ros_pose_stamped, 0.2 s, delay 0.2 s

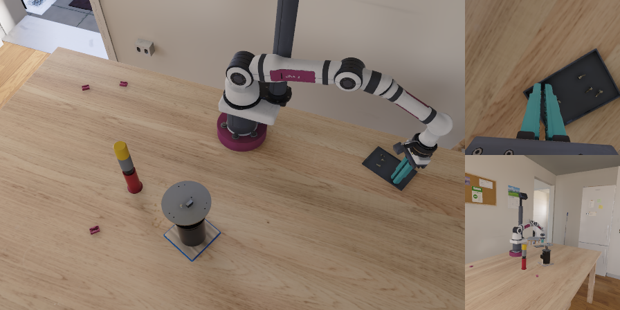R 27 521 24, 15 -15 -98, -87 -49 -6, 6. Camera 844 283 1118, -54 -20 -82, -34 94 -1
pose: {position: {x: 0.0268, y: 0.5208, z: 0.0244}, orientation: {x: 0.857, y: -0.504, z: 0.102, w: 0.027}}
gripper: {position: 0.0058}

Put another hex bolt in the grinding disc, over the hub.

pose: {position: {x: 0.0568, y: 0.4791, z: 0.0624}, orientation: {x: 0.847, y: -0.500, z: 0.172, w: 0.055}}
gripper: {position: 0.0000}
